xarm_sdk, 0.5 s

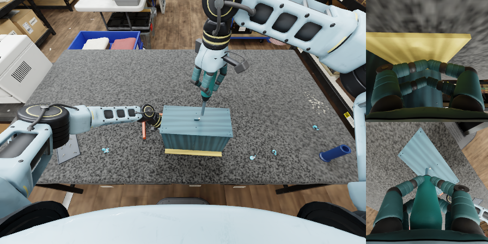R 448 -73 1118, 0 0 -100, -71 70 0, 9, tips 21 -12 129, 19 13 129, -19 8 128, -19 -9 128. L 463 13 780, -4 -67 -74, 100 -5 0, 0, tips 19 7 108, 19 -5 107, -19 -6 108, -19 6 108. Base. Head 0 58. Camera 124 0 1438, 53 0 -85, 0 -100 0
right.set_servo_cartesian([448.1, -72.7, 1118.2, -180.0, -0.3, -134.7])
right.set_gripper_position(69)
right.move_thumb(20.8, -11.9, 128.7)
right.move_index(18.6, 13.4, 129.1)
right.move_middle(-18.6, 7.6, 128.0)
right.move_ring(-18.6, -8.8, 128.1)
left.set_servo_cartesian([462.8, 12.7, 779.8, -179.8, 42.2, 87.0])
left.set_gripper_position(0)
left.move_thumb(18.5, 6.6, 107.9)
left.move_index(18.6, -5.1, 107.5)
left.move_middle(-18.6, -6.0, 107.8)
left.move_ring(-18.6, 5.6, 107.7)
base.move(0.0, 0.0, 0.0)
head.move(0.1, 58.1)

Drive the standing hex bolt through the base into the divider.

right.set_servo_cartesian([439.1, -62.6, 1114.0, -179.9, -0.3, -134.7])
right.set_gripper_position(0)
right.move_thumb(18.0, 10.2, 116.7)
right.move_index(18.6, -20.2, 107.2)
right.move_middle(-18.6, -21.3, 107.3)
right.move_ring(-18.6, 20.1, 108.2)
left.set_servo_cartesian([462.7, 12.6, 779.9, -179.9, 42.2, 87.0])
left.move_thumb(18.5, 4.6, 106.5)
left.move_index(18.6, -1.4, 105.2)
left.move_middle(-18.6, -1.2, 104.6)
left.move_ring(-18.6, 0.7, 104.5)
base.move(0.0, -0.1, 0.0)
